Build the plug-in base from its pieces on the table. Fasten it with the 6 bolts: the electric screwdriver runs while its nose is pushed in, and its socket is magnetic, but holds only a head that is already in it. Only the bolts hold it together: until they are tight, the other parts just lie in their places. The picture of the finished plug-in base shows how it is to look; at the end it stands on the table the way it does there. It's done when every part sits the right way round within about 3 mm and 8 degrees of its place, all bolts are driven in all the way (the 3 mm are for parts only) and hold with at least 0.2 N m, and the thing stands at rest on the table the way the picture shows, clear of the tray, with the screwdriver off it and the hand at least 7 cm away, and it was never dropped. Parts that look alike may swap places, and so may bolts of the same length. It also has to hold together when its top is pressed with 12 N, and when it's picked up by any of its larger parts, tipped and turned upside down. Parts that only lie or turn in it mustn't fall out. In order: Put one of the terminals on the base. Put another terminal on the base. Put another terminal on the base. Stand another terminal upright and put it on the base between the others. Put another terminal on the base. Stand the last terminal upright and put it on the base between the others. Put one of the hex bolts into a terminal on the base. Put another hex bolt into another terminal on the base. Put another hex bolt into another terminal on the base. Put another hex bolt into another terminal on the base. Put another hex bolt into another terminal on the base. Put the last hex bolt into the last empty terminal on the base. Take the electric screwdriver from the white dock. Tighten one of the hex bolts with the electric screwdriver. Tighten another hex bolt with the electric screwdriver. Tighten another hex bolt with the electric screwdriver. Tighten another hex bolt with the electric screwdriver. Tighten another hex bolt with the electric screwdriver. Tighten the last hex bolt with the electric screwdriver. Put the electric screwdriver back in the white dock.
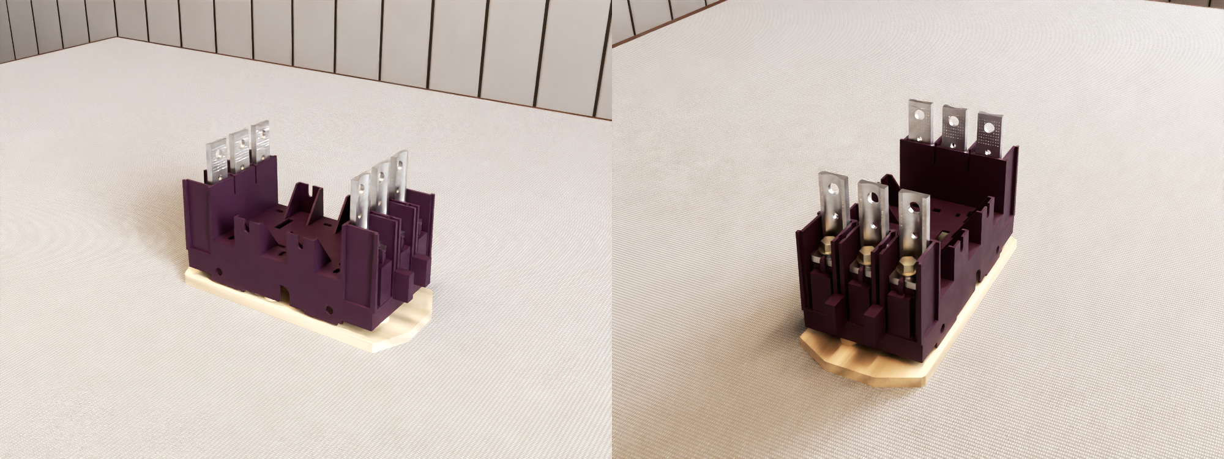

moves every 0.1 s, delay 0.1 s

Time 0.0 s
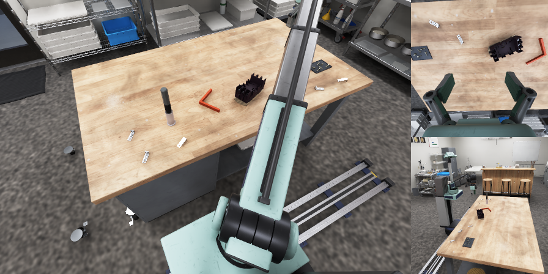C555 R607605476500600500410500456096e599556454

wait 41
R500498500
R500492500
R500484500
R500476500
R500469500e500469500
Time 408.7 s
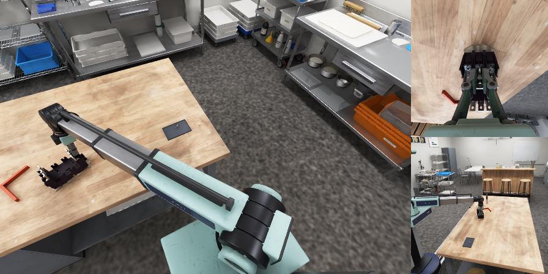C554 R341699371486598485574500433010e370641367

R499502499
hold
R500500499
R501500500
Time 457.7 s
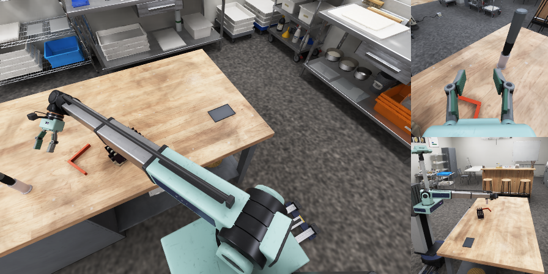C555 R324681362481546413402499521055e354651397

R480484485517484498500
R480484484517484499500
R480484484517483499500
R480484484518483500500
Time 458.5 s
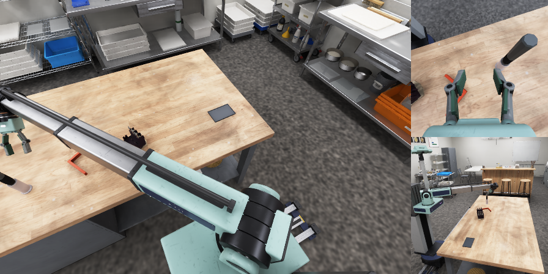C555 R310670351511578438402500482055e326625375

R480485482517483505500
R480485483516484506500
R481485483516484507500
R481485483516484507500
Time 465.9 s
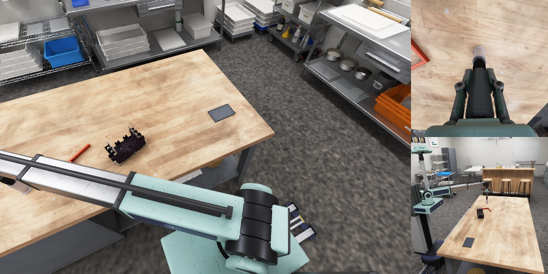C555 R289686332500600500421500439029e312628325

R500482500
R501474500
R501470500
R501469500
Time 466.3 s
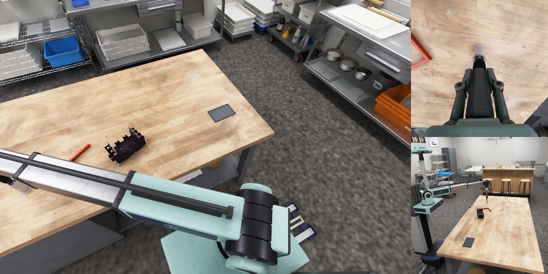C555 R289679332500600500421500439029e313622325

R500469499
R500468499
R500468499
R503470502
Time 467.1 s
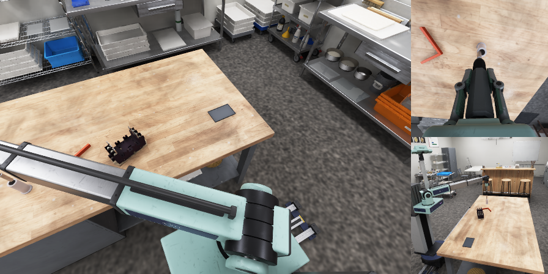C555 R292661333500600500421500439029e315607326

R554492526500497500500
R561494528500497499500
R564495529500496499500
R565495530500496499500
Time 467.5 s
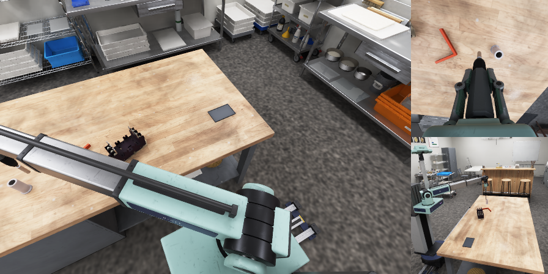C555 R313658343501600500424500435029e336604335

R565494530500496499500
R564494530500496500500
R563495530501496500500
R564495530501496500500
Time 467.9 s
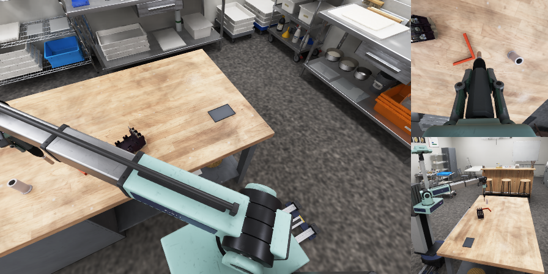C555 R335657354501600500427500432029e358603344

R564494530500497499500
R565493530500497499500
R564494530500497499500
R562495529500496499500
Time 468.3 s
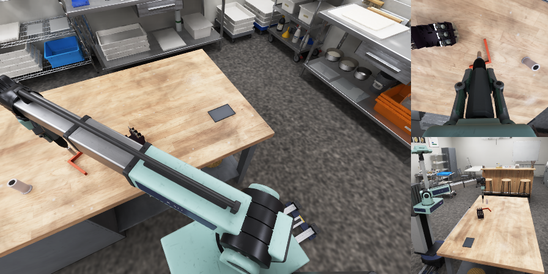C555 R358655364501600500430501429029e379601352

R558496529
R549497524500497499500
R538499518
R524500511
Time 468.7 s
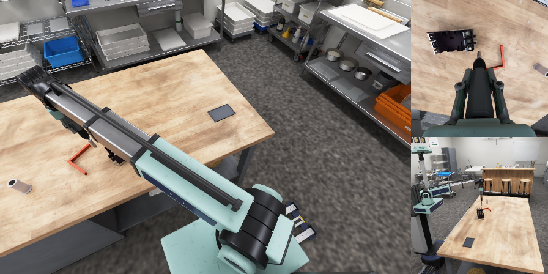C555 R375654373502600500432501426029e395601359

R513501506501499500500
R505501503
hold
hold
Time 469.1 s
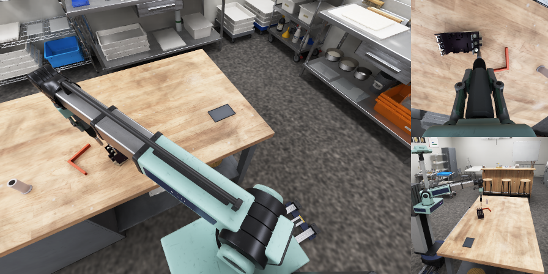C555 R379655375502600501433502426029e398602360

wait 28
R501500500
R502501501
R503503501
R503503502
R503504503500500501500
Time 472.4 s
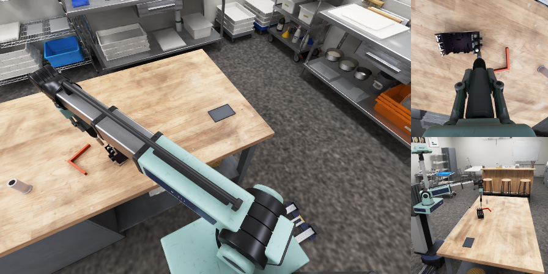C555 R379656375502600501433502426029e399602361

R503504503
R504505503
R504505503
R503505503
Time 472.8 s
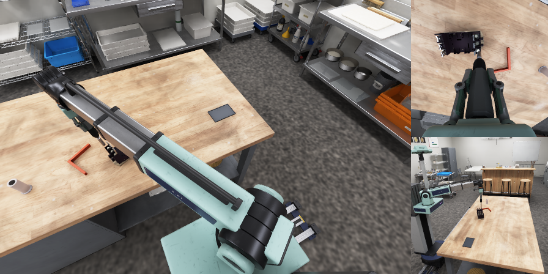C555 R380658376501600501433501426029e400604361

R503504502
R502505502500500501500
R502505501
R502506501
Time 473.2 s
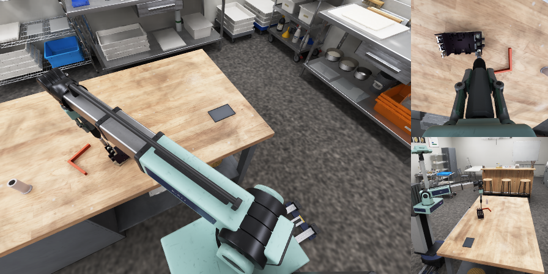C555 R381660377501600501433501426029e401606362

R501506500
R501506500
R501506501
R501505501
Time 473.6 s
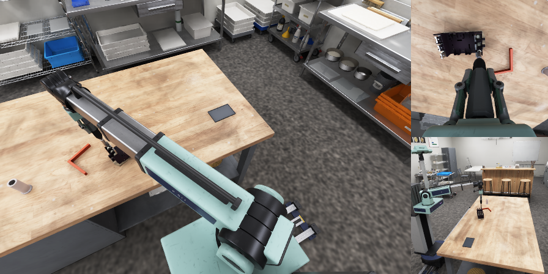C555 R382662377500600501433500426029e402608362

R501505500
R500506500
R500506500
R500505500
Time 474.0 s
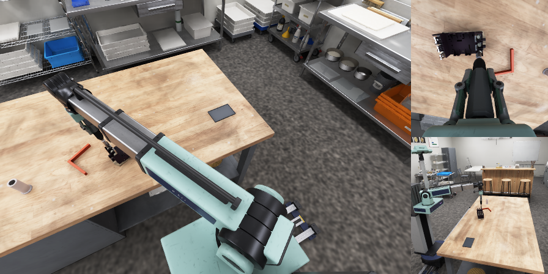C555 R382665377500600501433501426029e402610362

R500503500
R500502500
R500503500
R500499500
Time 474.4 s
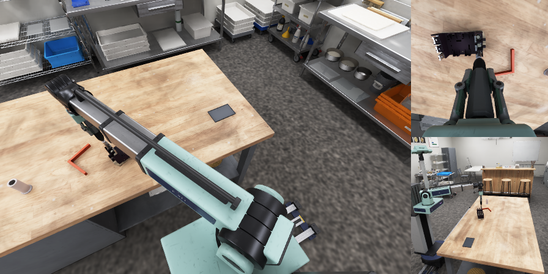C555 R382666378500600501433500426029e402611363

hold
hold
hold
hold
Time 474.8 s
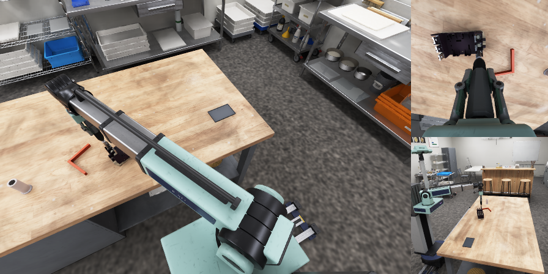C555 R382666378500600501433500426029e402611363

hold
hold
hold
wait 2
R499500499
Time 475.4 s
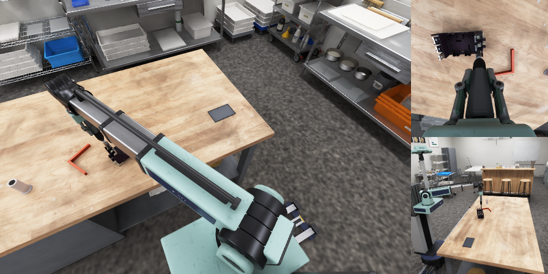C555 R382666378500600501433500426029e402611363

R498500498
R499500497
R501500497
R503501499499500500500
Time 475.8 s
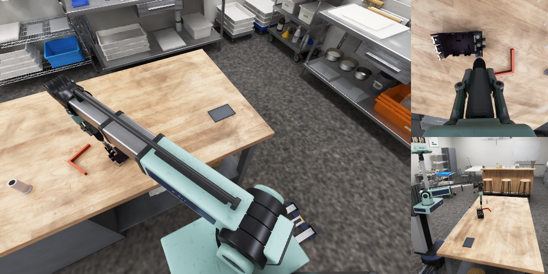C555 R381666377500600501433501426029e401611362

R504501500
R504501501
R503501502
R501501503
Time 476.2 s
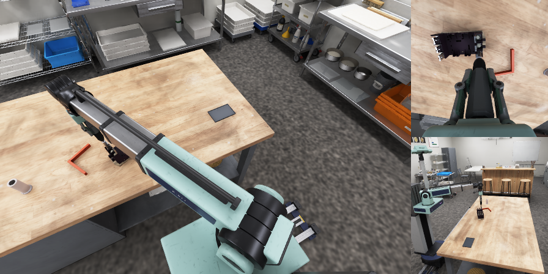C555 R382666377499600501433500426029e403611362

R500501504
R498501504
R497502503
R497502501
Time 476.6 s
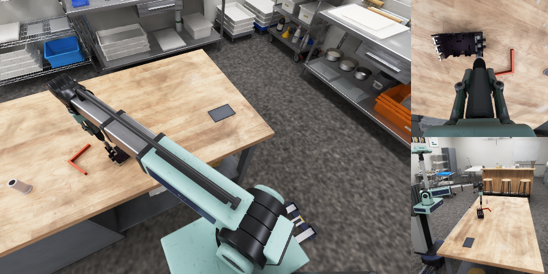C555 R382666378499600500433499426029e402611364

R497501500
R497501499
R498501498
R499501497
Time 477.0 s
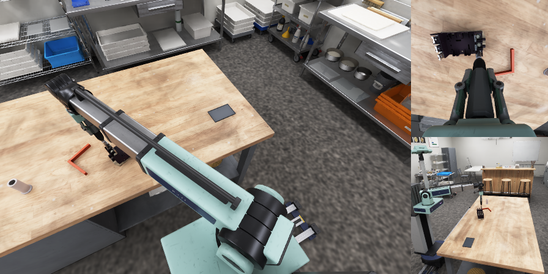C555 R381666378500600500433500426029e401611363

R500501497
R501501497
R503501498
R503501499
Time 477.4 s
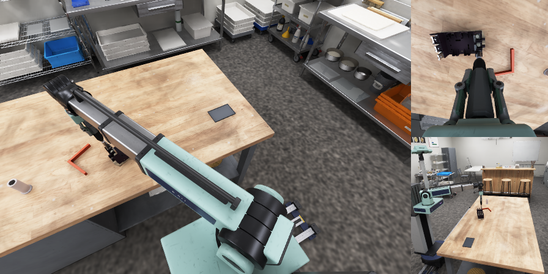C555 R381666377500600501433501426029e402611362

R502501502
hold
hold
hold
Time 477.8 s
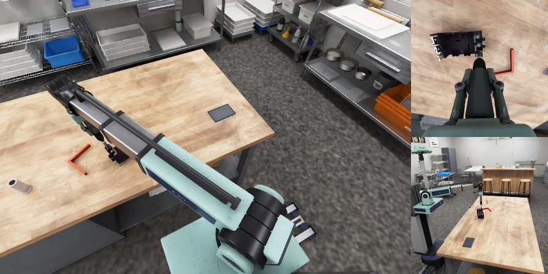C555 R382666377499600501433500426029e402611362

hold
hold
hold
hold
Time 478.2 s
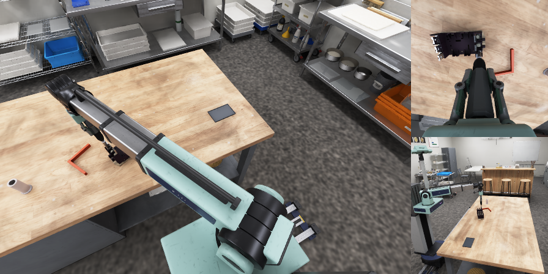C555 R382666377499600500433500426029e402611363

hold
hold
R501502501
R501505501
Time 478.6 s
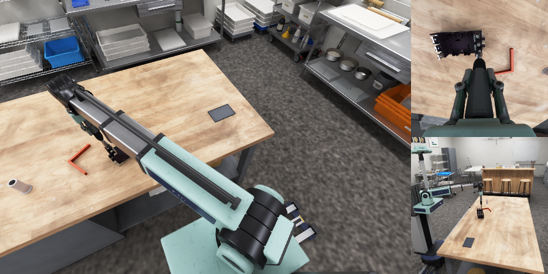C555 R381666378498600501433499426029e402611363

hold
R502504499
R503504499
R503505500
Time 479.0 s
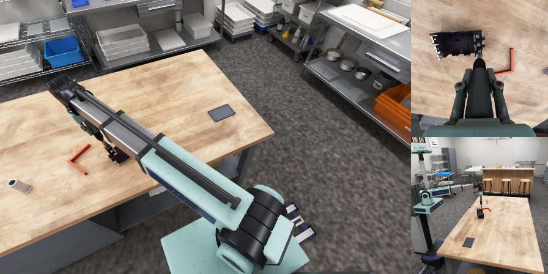C555 R381666378498600501433499426029e403611363

R503505501
R502505502
R501505502
R500505502
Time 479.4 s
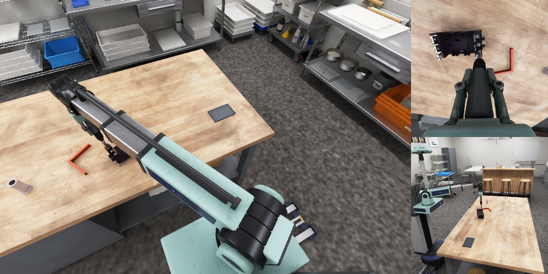C555 R382666378498600500433499426029e403611363

hold
R499505501
hold
R499505500
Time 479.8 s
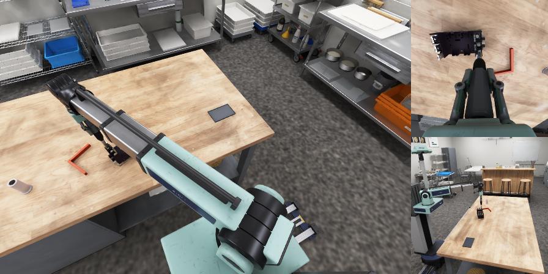C555 R381666378498600500433499426029e402611363

R500505499
hold
R501505499
R502505499
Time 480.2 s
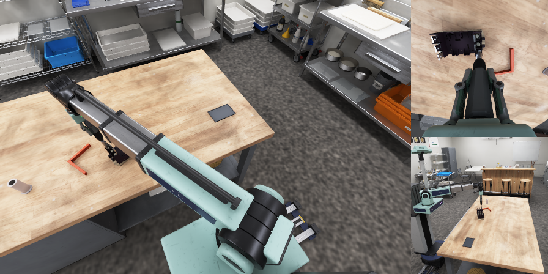C555 R381666378499600501433500426029e402611363

R503504499
hold
R503505500
R502505501
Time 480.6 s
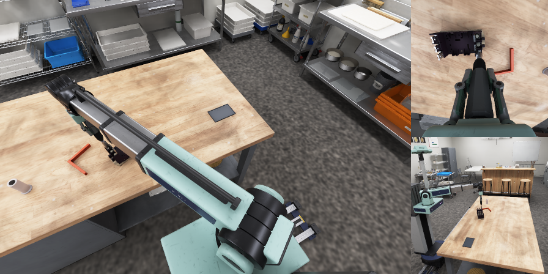C555 R381666377498600501433499426029e403611362

R501505502
hold
hold
hold
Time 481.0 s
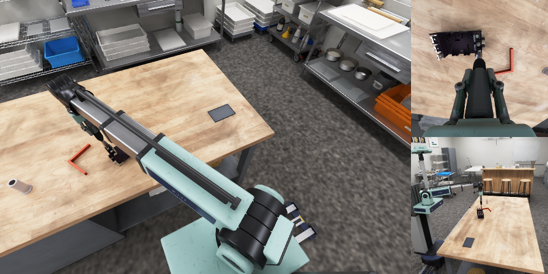C555 R381666378498600500433499426029e402611363

hold
hold
hold
hold
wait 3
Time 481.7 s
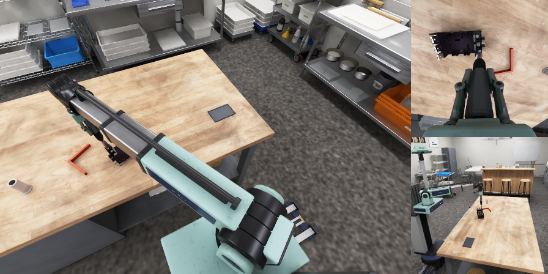C555 R381666378498600500433499426029e402611363

hold
hold
hold
hold
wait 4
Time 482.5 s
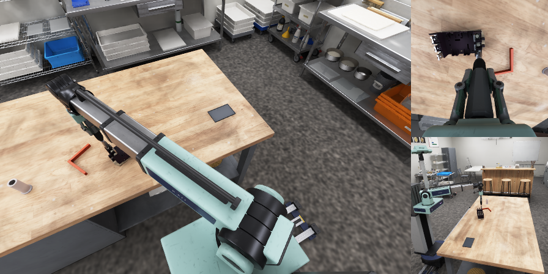C555 R381666378498600500433499426029e402611363

hold
hold
hold
hold
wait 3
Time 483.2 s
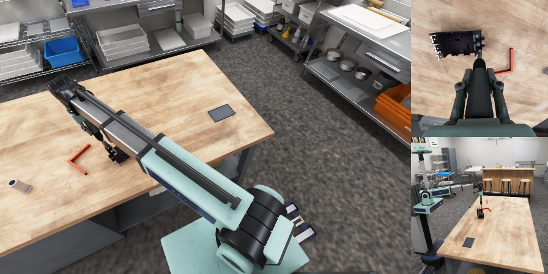C555 R381666378498600500433499426029e402611363

hold
hold
hold
R501505500
hold
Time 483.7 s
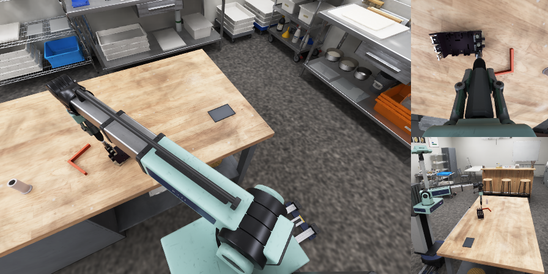C555 R381666378498600500433499426029e402611363

hold
hold
hold
hold
hold
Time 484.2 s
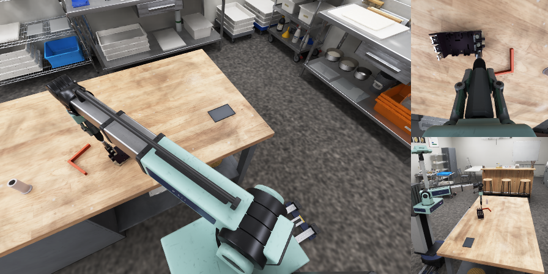C555 R381666378498600500433499426028e402611363

hold
hold
hold
hold
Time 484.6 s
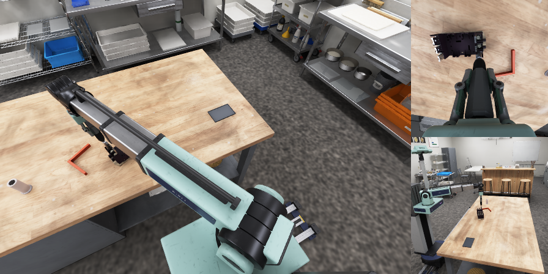C555 R382667378500600500433500426029e402612363

hold
hold
hold
hold
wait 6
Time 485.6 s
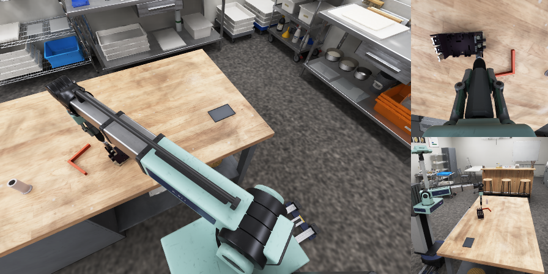C555 R382667378500600500433501426029e402612363

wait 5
R500499500
R500498501
R500496501
R500495501499500501500
hold
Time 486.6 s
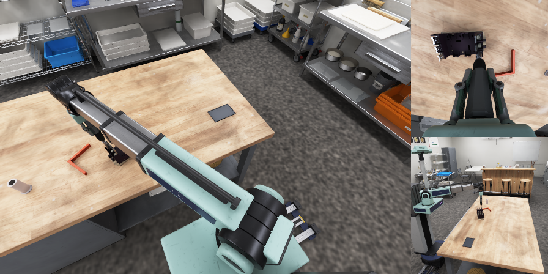C555 R382667378500600500433500426029e402612363

hold
hold
R498499498
hold
R497499500
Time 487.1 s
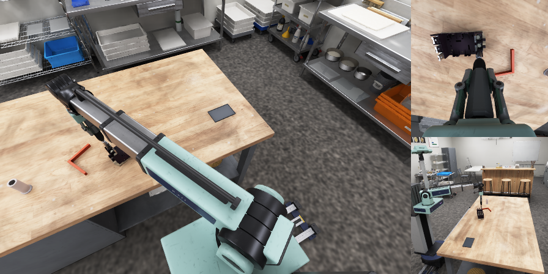C555 R382666378500600500433500426029e402611363

R498500502
R499500504
R501500504
R502499503
